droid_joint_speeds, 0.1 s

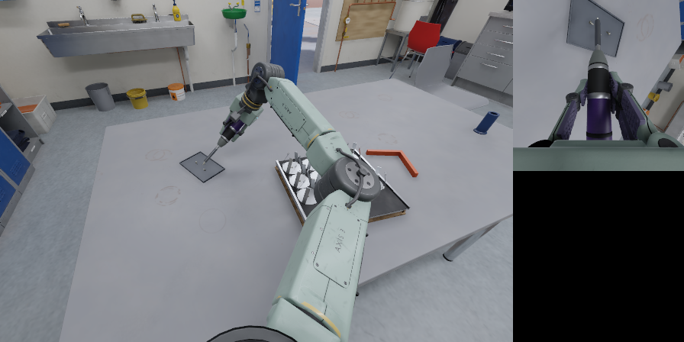R joints 37 88 -70 66 -81 81 -120, 913 56 113, 23 48 -85, 45 72 53, 32. Torso joints 563. Base. Camera 240 -4 539, 74 -3 -67, -4 -100 0

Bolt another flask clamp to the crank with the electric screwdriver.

[0.25, 0.31, -0.03, 0.22, -0.19, 0.15, -0.27, 0.83, 0.000, 0.000, 0.000, 0.00]
